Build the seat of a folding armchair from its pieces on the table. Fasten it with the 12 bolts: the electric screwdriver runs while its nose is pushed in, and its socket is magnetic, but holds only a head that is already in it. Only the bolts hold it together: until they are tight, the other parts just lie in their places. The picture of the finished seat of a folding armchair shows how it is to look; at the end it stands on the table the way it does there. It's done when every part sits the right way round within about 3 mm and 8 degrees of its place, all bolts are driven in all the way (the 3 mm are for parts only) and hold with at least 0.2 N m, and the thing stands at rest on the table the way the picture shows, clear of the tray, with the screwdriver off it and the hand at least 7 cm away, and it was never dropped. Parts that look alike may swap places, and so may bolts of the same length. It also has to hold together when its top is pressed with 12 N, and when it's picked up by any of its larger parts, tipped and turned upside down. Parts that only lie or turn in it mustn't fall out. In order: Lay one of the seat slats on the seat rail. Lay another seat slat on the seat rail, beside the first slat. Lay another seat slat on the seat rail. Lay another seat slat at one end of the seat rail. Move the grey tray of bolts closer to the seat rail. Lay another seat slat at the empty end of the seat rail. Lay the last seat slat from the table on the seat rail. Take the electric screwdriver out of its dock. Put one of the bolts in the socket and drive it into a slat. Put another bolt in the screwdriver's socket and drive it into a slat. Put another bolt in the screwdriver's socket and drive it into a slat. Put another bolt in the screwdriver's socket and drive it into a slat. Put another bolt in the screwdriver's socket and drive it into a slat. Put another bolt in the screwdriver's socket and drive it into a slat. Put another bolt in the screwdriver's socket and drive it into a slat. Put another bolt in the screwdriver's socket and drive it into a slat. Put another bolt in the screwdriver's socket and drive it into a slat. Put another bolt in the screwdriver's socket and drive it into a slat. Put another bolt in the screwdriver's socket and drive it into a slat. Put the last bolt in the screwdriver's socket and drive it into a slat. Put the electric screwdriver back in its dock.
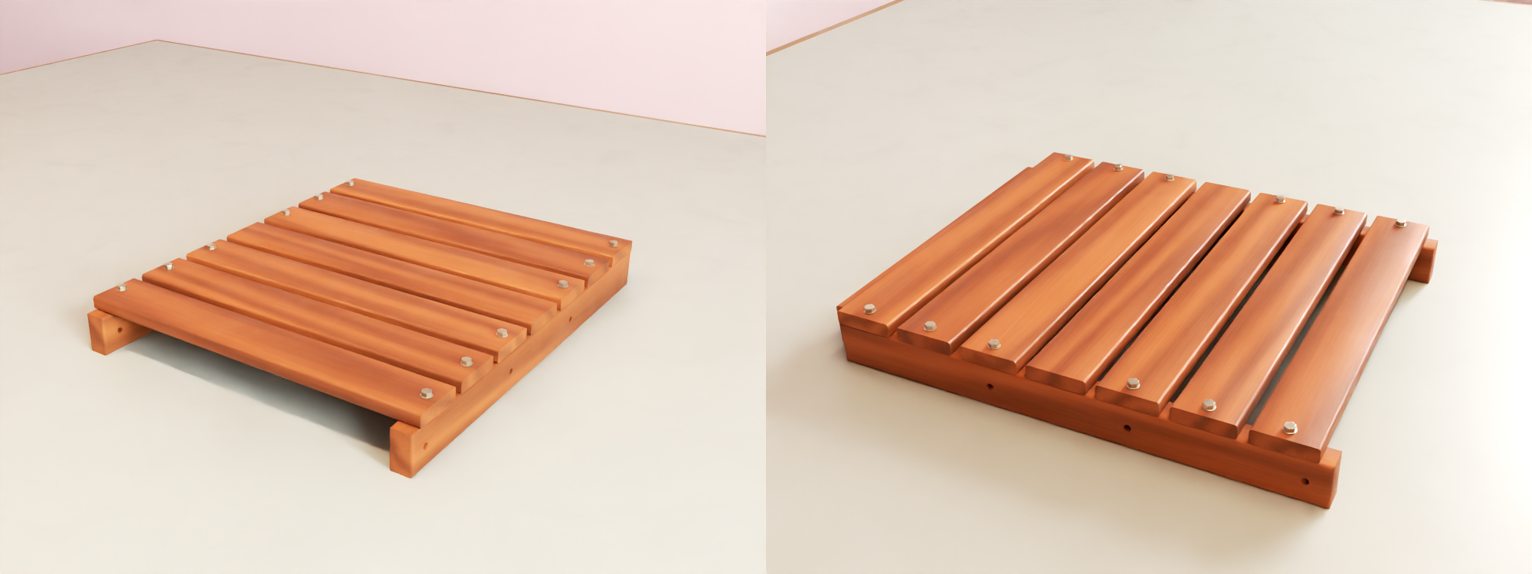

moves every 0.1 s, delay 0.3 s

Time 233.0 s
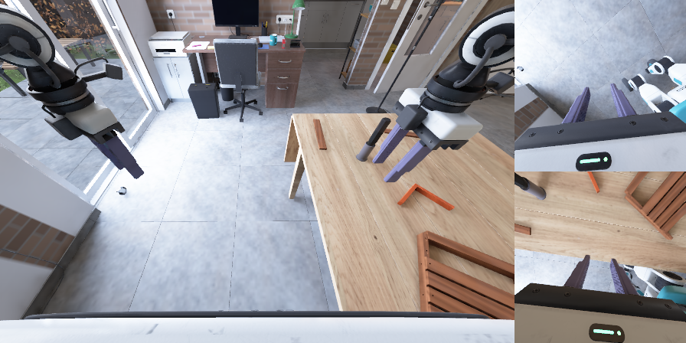C550 R581584320500600500500500400049e628516262 L423584323499600499587500451050e375520266 E500550

B493500500
B482500500
B469500501
B458500501
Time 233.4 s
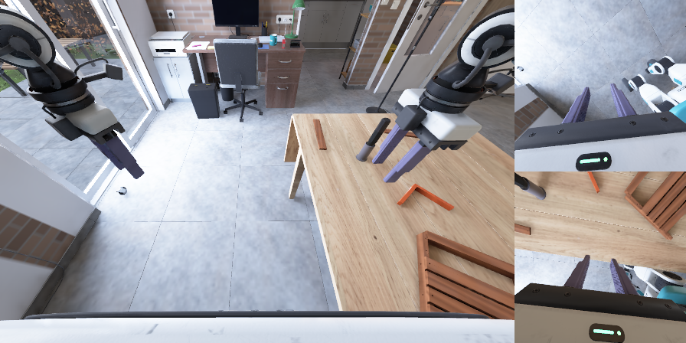C550 R581584320500600500500500400049e628516262 L424584323499600499587500451050e375520266 E500550

R499499499 L499499498 B449500501
B442500501
B439500502
B439500502
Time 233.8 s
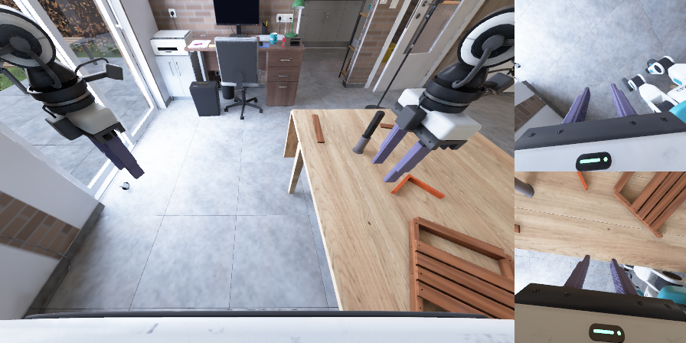C550 R581584320500600499500499400049e628516265 L423584323499600499587500451050e375520269 E500550

B442500501
B447500501
B455500501
B465500501
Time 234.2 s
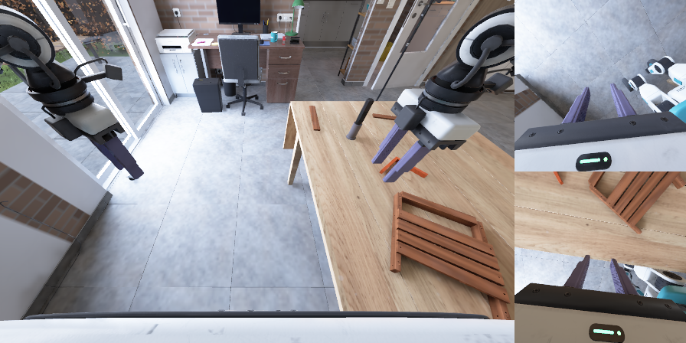C550 R581584320500600500500500400049e628516266 L423584323499600500587500451050e375520269 E500550

B476500501
R501501501 B489500500
R502501500 L502501503 B498500494
R507501497500502500500 L508501507500502500500 B501500481
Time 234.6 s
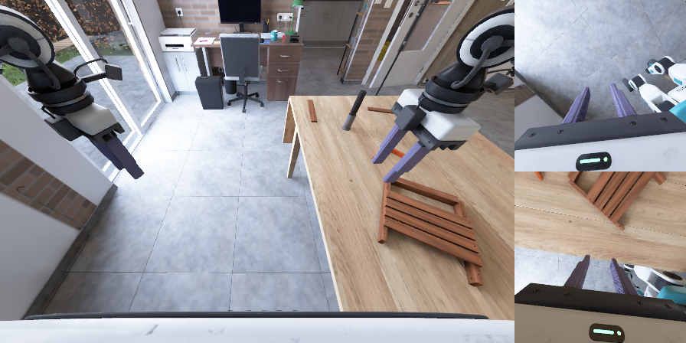C550 R581584320500600500500500400049e628516264 L423584323499600500587500451050e375520268 E500550

R515500489500504500500 L516500511500504500500 B501500464
R522500482500506500500 L523499514500506500500 B500500449
R523500482500506500500 L524499515500506500500 B499500440
R518500485499505500500 L520500512500505500500 B499500436
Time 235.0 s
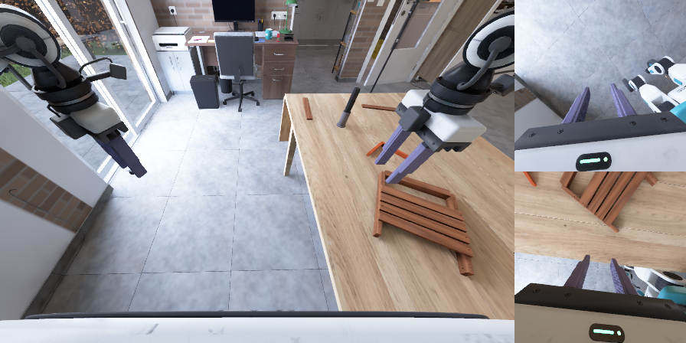C550 R583584318501600500498500400049e628517262 L426584324500600500586500449050e375520265 E500550

R510499490499503500500 L513500507500503500500 B500500437
R503500496500501500500 B500500442
R496500503500499500500 L496500498501499500500 B500500453
R489500509500497500500 L487500492501497500500 B500500468
